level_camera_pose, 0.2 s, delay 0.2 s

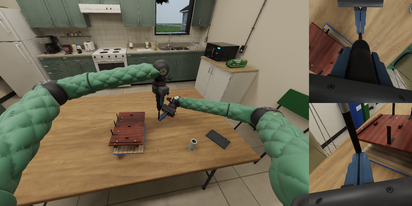R 39 557 553, -69 25 -68, -70 0 72, 1. L 32 398 546, 0 100 0, 52 0 -85, 36. Base. Camera 1483, 0 60 80, 100 0 0
R510639388431525432430500572001 L508600387500600500552500415036 B500500500

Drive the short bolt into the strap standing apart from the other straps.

R510639388431525432430500572016 L508599387500600500552500415026
